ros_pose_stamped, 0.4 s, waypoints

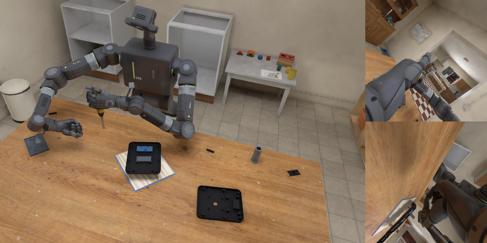R 445 -208 115, -1 95 -32, -92 -13 -37, 0, tips 17 42 106, 19 50 108, 7 44 66, -10 42 59, -21 40 54. L 404 -144 392, -35 -93 10, -93 34 -14, 0, tips 66 -95 79, 22 -46 80, 5 -41 78, -11 -42 77, -29 -48 75. Base. Camera 1317 509 1126, -75 -17 -65, -28 96 7
right_pose: {position: {x: 0.4448, y: -0.2077, z: 0.1148}, orientation: {x: -0.680, y: 0.443, z: 0.324, w: 0.487}}
right_gripper: {position: 0.0000}
right_thumb: {thumb_x: 0.0172, thumb_y: 0.0423, thumb_z: 0.1060}
right_index: {index_x: 0.0194, index_y: 0.0496, index_z: 0.1076}
right_middle: {middle_x: 0.0067, middle_y: 0.0437, middle_z: 0.0662}
right_ring: {ring_x: -0.0097, ring_y: 0.0417, ring_z: 0.0590}
right_little: {little_x: -0.0214, little_y: 0.0404, little_z: 0.0538}
left_pose: {position: {x: 0.4035, y: -0.1444, z: 0.3919}, orientation: {x: 0.340, y: -0.578, z: 0.465, w: 0.578}}
left_gripper: {position: 0.0000}
left_thumb: {thumb_x: 0.0656, thumb_y: -0.0951, thumb_z: 0.0794}
left_index: {index_x: 0.0215, index_y: -0.0458, index_z: 0.0805}
left_middle: {middle_x: 0.0048, middle_y: -0.0413, middle_z: 0.0778}
left_ring: {ring_x: -0.0114, ring_y: -0.0417, ring_z: 0.0767}
left_little: {little_x: -0.0290, little_y: -0.0478, little_z: 0.0753}
base: {forward: 0.0000, left: 0.0000, turn_left: 0.000}

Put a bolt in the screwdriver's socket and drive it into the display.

right_pose: {position: {x: 0.4271, y: -0.1614, z: 0.1311}, orientation: {x: -0.510, y: 0.590, z: 0.347, w: 0.520}}
right_thumb: {thumb_x: 0.0192, thumb_y: 0.0532, thumb_z: 0.0990}
right_index: {index_x: 0.0214, index_y: 0.0406, index_z: 0.1006}
right_middle: {middle_x: 0.0067, middle_y: 0.0438, middle_z: 0.0663}
right_ring: {ring_x: -0.0098, ring_y: 0.0417, ring_z: 0.0582}
right_little: {little_x: -0.0212, little_y: 0.0404, little_z: 0.0541}
left_pose: {position: {x: 0.4495, y: -0.2187, z: 0.4049}, orientation: {x: 0.357, y: -0.569, z: 0.485, w: 0.561}}
left_thumb: {thumb_x: 0.0648, thumb_y: -0.0957, thumb_z: 0.0800}
left_index: {index_x: 0.0215, index_y: -0.0449, index_z: 0.0766}
left_middle: {middle_x: 0.0048, middle_y: -0.0423, middle_z: 0.0737}
left_ring: {ring_x: -0.0115, ring_y: -0.0424, ring_z: 0.0732}
left_little: {little_x: -0.0290, little_y: -0.0475, little_z: 0.0739}
base: {forward: 0.0001, left: 0.0002, turn_left: 0.000}
